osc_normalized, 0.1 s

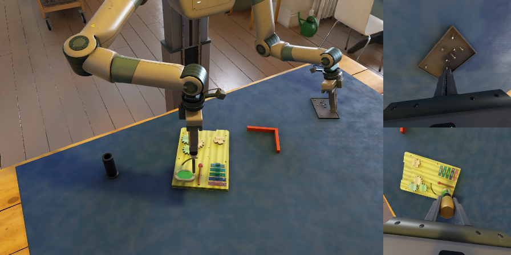R 571 -328 966, 0 1 -100, 90 -43 0, 34. L 537 435 778, 32 14 -94, -39 92 0, 2. Base. Camera 1206 -673 1736, -64 34 -69, 47 88 0

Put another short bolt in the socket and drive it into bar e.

[-0.001, 0.004, -0.001, 0.000, 0.000, 0.000, 1.00, 0.000, 0.000, 0.000, 0.000, 0.000, 0.000, 1.00, 0.000, 0.000, 0.000]
